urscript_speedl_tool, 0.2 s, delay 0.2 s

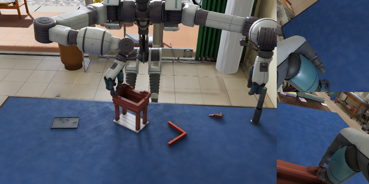R -120 834 1257, 5 99 -14, -73 -6 -68, 0, tips 22 45 153, 25 69 155, 9 56 78. L 526 719 1120, 1 92 40, 5 -40 92, 8, tips 22 -38 153, 23 -78 155, 9 -55 93. Base. Camera 1803, 0 55 83, 100 0 0

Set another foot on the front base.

speedl(in_tool([0.000, 0.000, 0.000, 0.00, 0.00, 0.00]), a=5) # right
rq_move(248) # right
set_thumb([0.001, -0.025, 0.001]) # right
set_index([-0.005, 0.029, -0.001]) # right
set_middle([0.000, 0.000, 0.005]) # right
speedl(in_tool([0.000, 0.000, 0.000, 0.00, 0.00, 0.00]), a=5) # left
rq_move(238) # left
set_thumb([0.000, 0.000, 0.000]) # left
set_index([0.000, 0.000, 0.000]) # left
set_middle([0.000, 0.000, 0.000]) # left
set_base([0.000, 0.000, 0.00])
